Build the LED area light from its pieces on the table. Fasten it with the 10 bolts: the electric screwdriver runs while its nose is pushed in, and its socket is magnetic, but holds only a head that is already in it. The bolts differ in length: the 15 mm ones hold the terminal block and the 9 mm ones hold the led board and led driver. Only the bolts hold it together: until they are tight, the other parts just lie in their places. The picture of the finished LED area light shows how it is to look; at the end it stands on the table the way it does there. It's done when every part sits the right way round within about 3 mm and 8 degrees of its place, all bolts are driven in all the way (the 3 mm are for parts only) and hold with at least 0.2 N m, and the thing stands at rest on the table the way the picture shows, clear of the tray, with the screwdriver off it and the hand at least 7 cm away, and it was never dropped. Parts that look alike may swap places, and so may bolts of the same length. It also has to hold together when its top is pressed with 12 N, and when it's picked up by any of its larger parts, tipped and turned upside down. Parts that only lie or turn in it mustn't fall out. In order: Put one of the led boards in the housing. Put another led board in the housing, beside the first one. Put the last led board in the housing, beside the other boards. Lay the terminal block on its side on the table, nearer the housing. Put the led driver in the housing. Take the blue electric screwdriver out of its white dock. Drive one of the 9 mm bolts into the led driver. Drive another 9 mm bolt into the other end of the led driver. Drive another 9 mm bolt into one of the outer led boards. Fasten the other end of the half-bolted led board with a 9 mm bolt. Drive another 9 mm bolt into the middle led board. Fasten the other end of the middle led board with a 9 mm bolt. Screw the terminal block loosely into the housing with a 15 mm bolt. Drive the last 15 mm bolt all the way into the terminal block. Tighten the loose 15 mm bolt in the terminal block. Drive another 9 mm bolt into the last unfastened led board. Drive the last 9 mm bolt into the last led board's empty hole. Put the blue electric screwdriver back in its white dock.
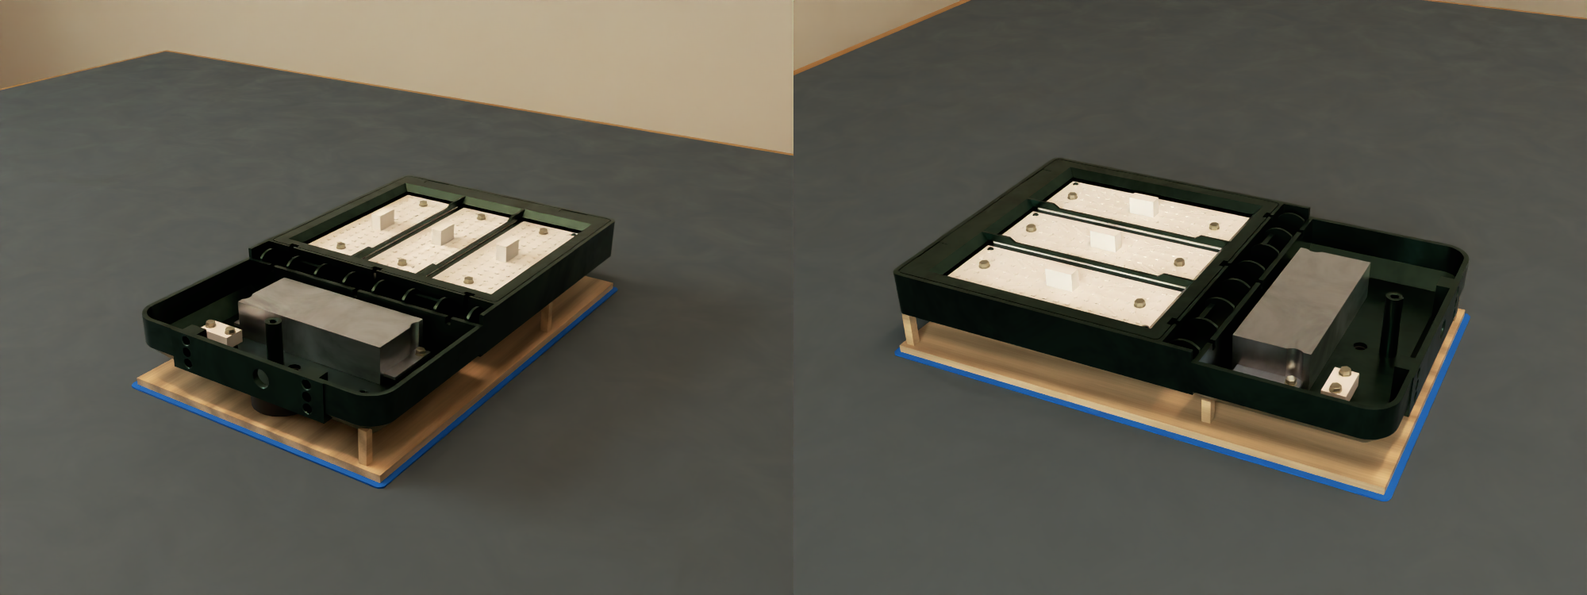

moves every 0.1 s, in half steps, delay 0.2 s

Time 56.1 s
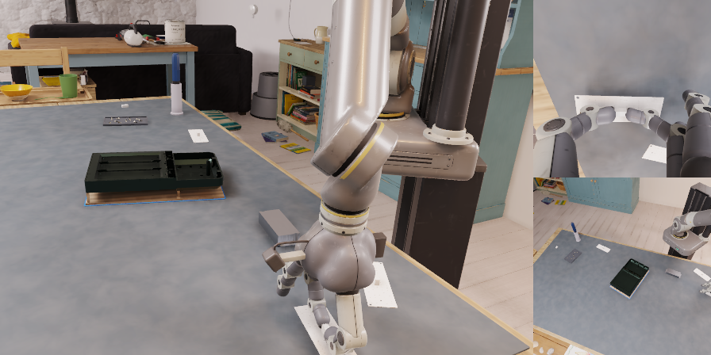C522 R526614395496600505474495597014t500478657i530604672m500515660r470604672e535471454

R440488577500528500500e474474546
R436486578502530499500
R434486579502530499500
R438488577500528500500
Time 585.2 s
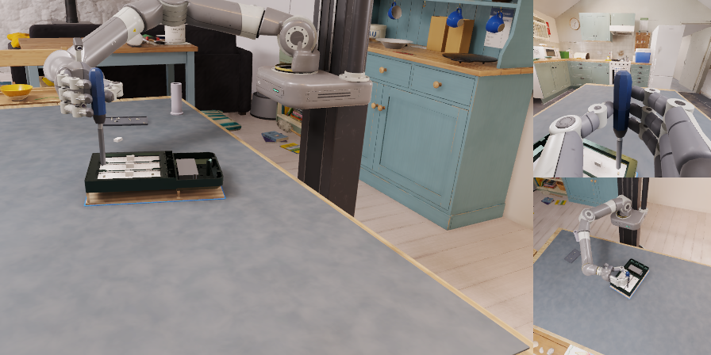C522 R409565515555502417417503445021t500476675i530520678m500520678r470520678e430519643

R480512537544514480500
R477514547546516480500
R475514554544518480500
R472514559542520481500
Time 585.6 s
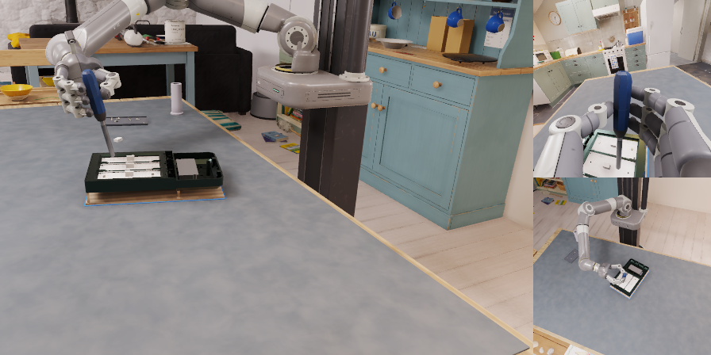C522 R405568523548521415414530458021t500476675i530520678m500520678r470520678e435504644

R471516563542522481500
R470518568542524481500
R468518573541526483500
R464520582541528483500
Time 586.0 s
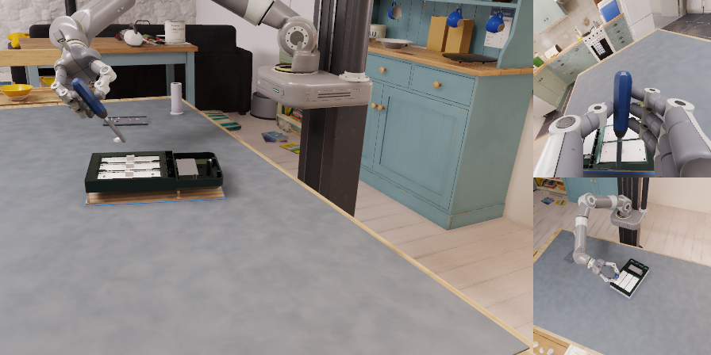C522 R398572537539542418416553487021t500476675i530520678m500520678r470520678e441491644

R462520589539530484500
R463518591537532485500
R463518591536532487500
R464516595532534488500
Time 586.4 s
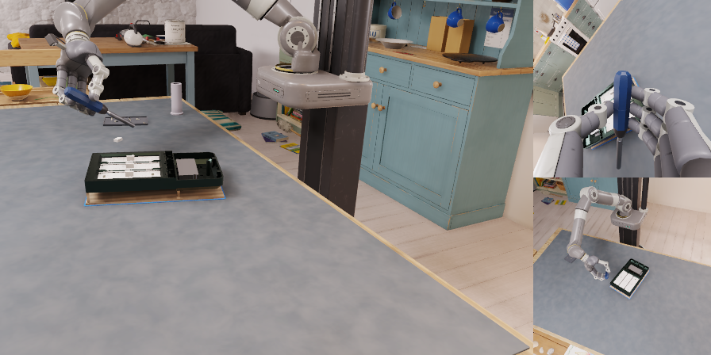C522 R390576556528561426425562523021t500476675i530520678m500520678r470520678e447482644

R465516598530534489500
R465514598531534491500
R466514596529534491500
R470514595525534492500
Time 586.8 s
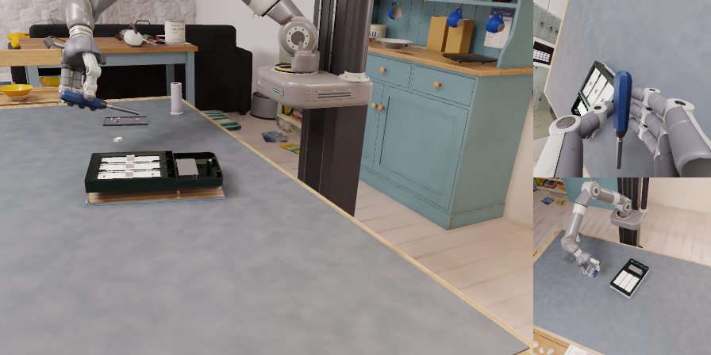C522 R382580578516576437441559556021t500476675i530520678m500520678r470520678e452477644

R473516596525534494500
R473514596524534495500e509484503
R475512595522534496500
R476514599522536497500
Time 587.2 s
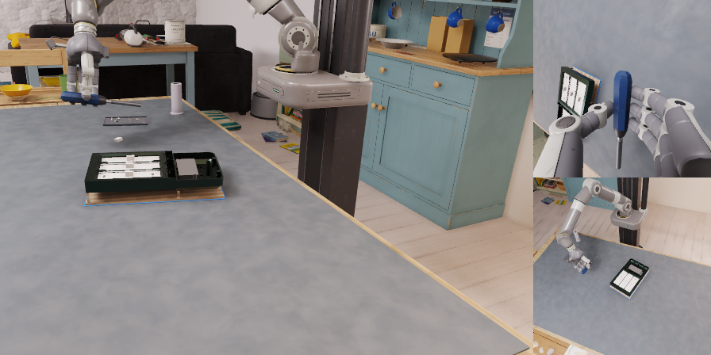C522 R376583599505586450463548579021t500476675i530520678m500520678r470520678e454473644

R479514596520536498500
R481512596518536499500
R480514598519536501500
R482514598517536501500
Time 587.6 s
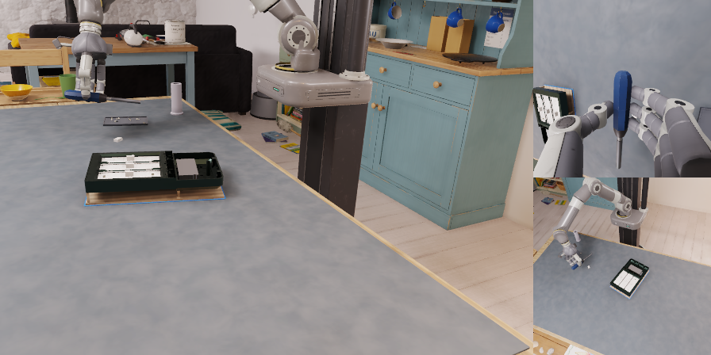C522 R370586621495593464488536593021t500476675i530520678m500520678r470520678e456472644

R485512595515536502500
R488512598516538504500
R489512600516538504500
R493510600516538504500
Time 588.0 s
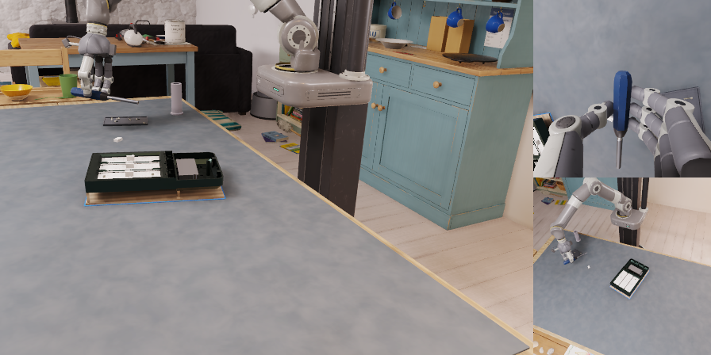C522 R366590642486596478515524596021t500476675i530520678m500520678r470520678e456472645

R497510601514538506500
R499512601512538507500
R500516602512538507500
R500518602513538509500
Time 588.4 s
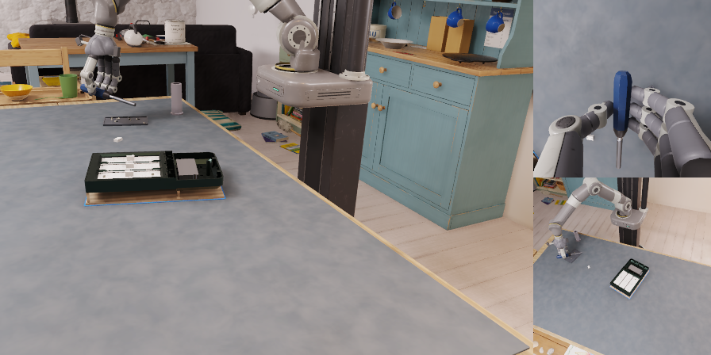C522 R364593665478597494542516589021t500476675i530520678m500520678r470520678e455472645

R501518600511538509500e490510509
R507518598510538512500
R510520595510536512500
R512516580509532510500
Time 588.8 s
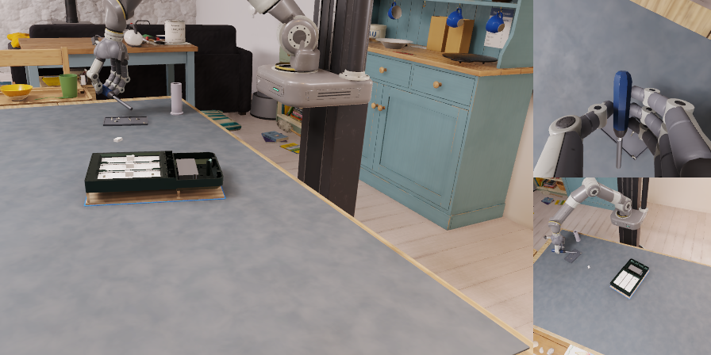C522 R364597687472595509566513574021t500476675i530520678m500520678r470520678e453475647

R510508560507524508500
R507508538504516505500
R506510521503510503500
R504512505
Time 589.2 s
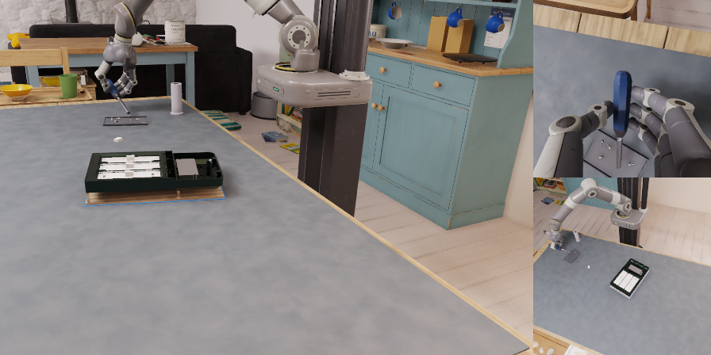C522 R366600703468593520580514559021t500476675i530520678m500520678r470520678e451477648

R502510499
R502510499
R501512498
R501508498
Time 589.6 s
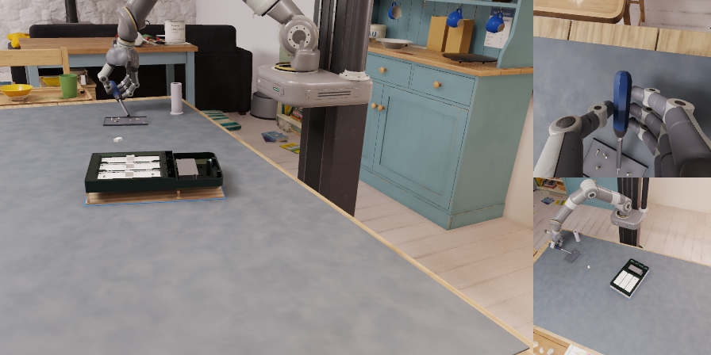C522 R366603705468592522581515557021t500476675i530520678m500520678r470520678e450478648

hold
hold
hold
hold
hold
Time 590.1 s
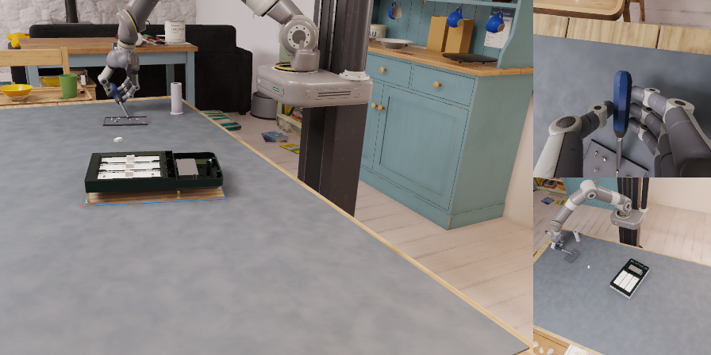C522 R366605705468592522581514557021t500476675i530520678m500520678r470520678e449479648

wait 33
R504500501500504500500
R512500498500510500500
R515500493500510500500
R514500490
R512500486
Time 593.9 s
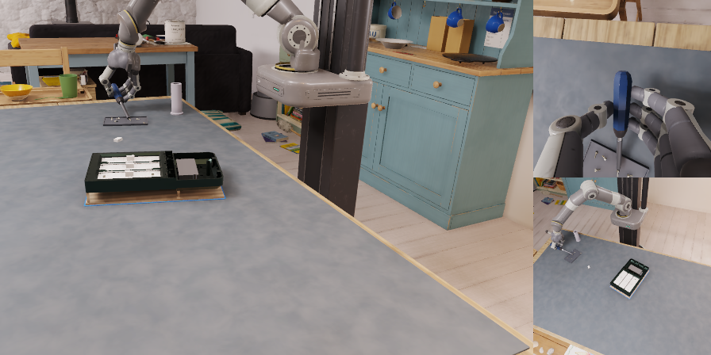C522 R368605704469592524584515553021t500476675i530520678m500520678r470520678e449479646

R511500480
R511498480502500499500t500519493
R509498483
R509498483
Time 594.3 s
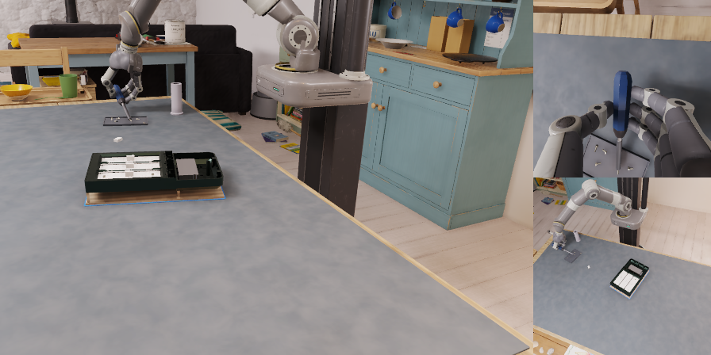C522 R371605701469592524584514552021t500476675i530520678m500520678r470520678e451477643

R509498483r500490497
R509498483
R509500483
R508498485
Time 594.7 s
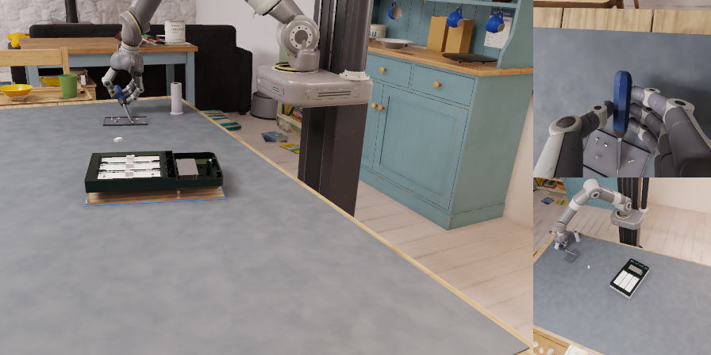C522 R373605697469592524584514552021t500476675i530520678m500520678r470520678e452476640

R507498488
R507500489
R505500490m500491497
R504498493
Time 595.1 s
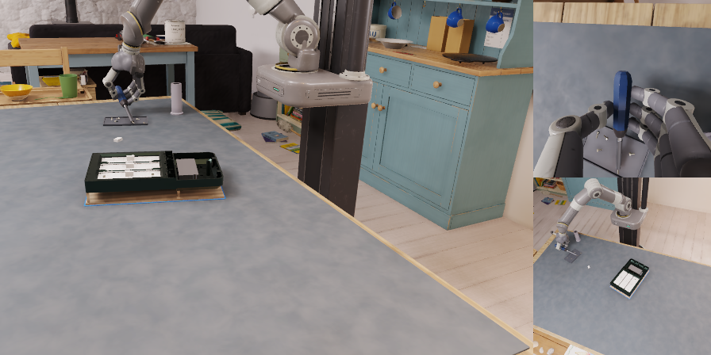C522 R374605694469592524584514552021t500476675i530520678m500520678r470520678e453474638

hold
hold
R500500500
hold
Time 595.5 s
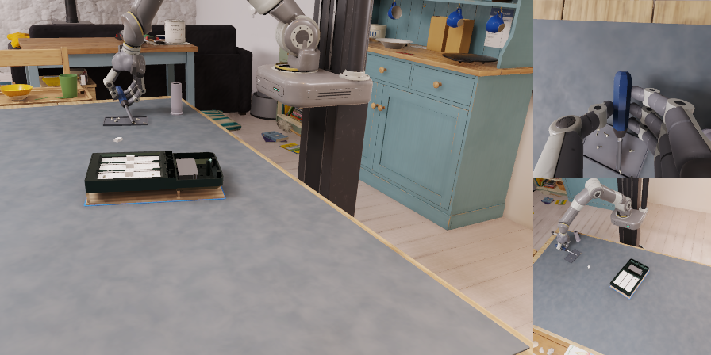C522 R375605693470592524584514552021t500476675i530520678m500520678r470520678e454474638

hold
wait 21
R501498502
R499498504
R496496507
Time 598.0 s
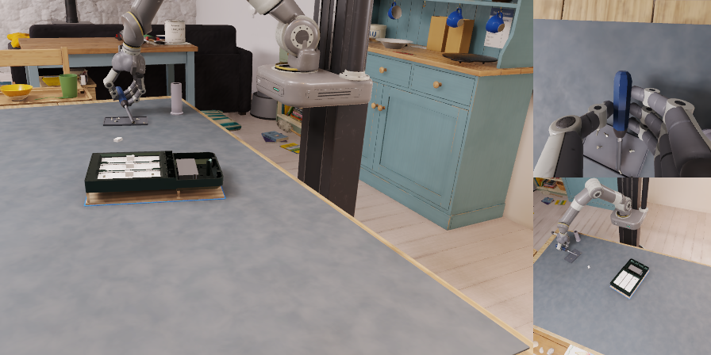C522 R375605693470592524584514552021t500476675i530520678m500520678r470520678e454474638

R495496510
R495496510
R495496510
hold
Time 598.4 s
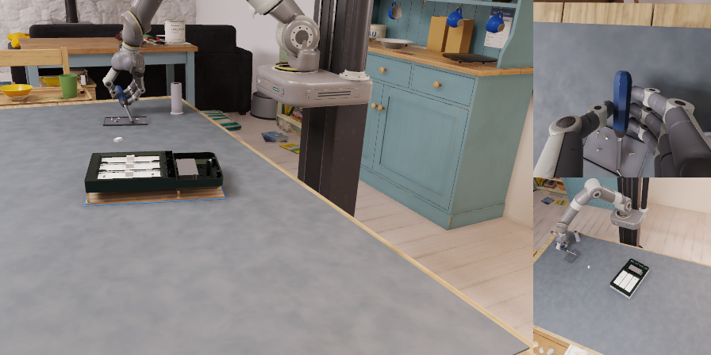C522 R374605695470592524584514552021t500476675i530520678m500520678r470520678e453475639

R499498502
R500498500t500518493
hold
hold
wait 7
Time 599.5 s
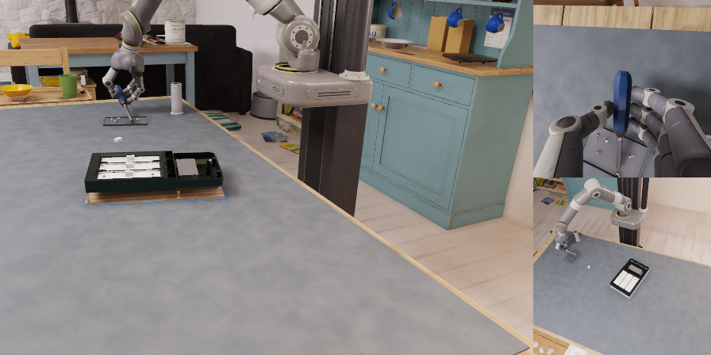C522 R373604696469592525584514552021t500476675i530520678m500520678r470521678e453475639

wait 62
R500496500
R495486506
R488472510500496500500
R470472497498480501500
R452482479498464501500
R441488466500454500500
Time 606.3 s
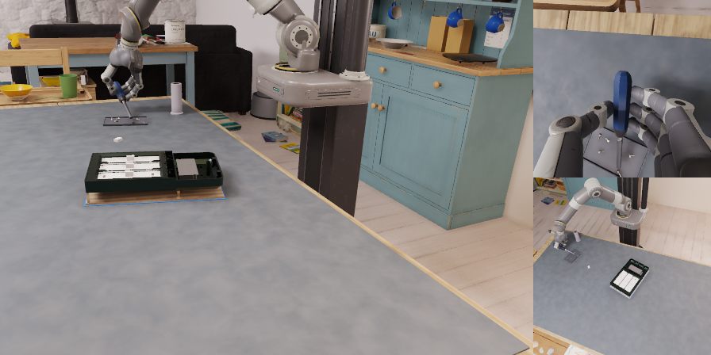C522 R370600696468592522580514558021t500476675i530520678m500520678r470521678e454474642

R436488455500448500500r500489496
R442490447498446501500
R448494445498446501500e495510545
R455496441498446501500
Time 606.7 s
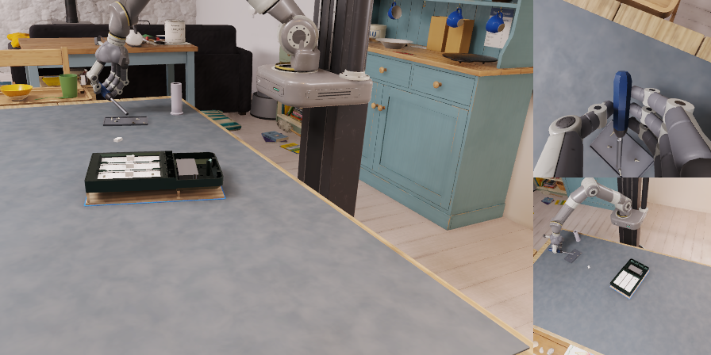C522 R357598687462592508553514584021t500476675i530520678m500520678r470521678e452475650

R460498437498446501500
R467498433498446501500
R473498431498446501500
R479496431499446502500
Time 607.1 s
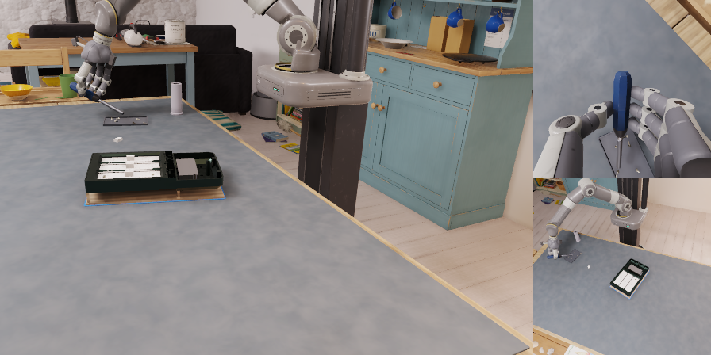C522 R348598673463592492514514598021t500476675i530520678m500520678r470521678e450479657

R485496431498446501500
R491498430500446500500
R494502433500448500500
R501506435498448499500
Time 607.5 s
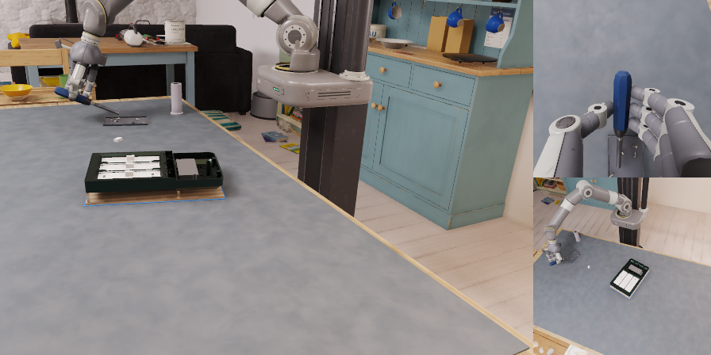C522 R344598658469592478473514595021t500476675i530520678m500520678r470521678e447483660

R506508438498448501500
R511508448500456500500
R514504458499466498500
R510504472498476499500
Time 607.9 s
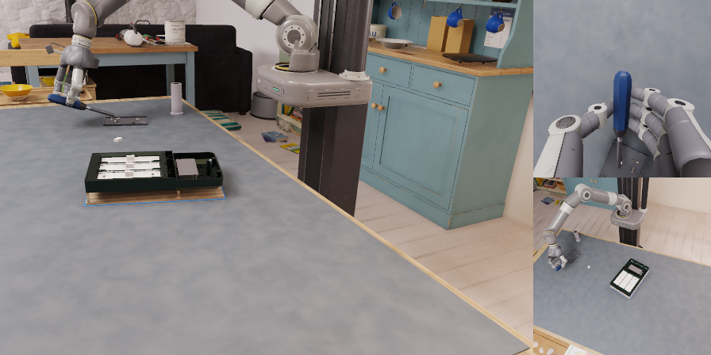C522 R345600645479592468439514578021t500476675i530520678m500520678r470521678e444488661

R506508486500486500500
R505510494500494500500
R503512497
R501514502
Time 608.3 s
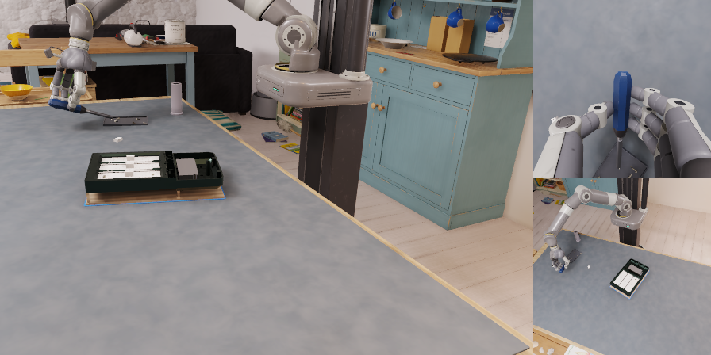C522 R347601641484592465430514570021t500476675i530520678m500520678r470521678e443490661

R501512502
R502506501
R502500499
R500498500
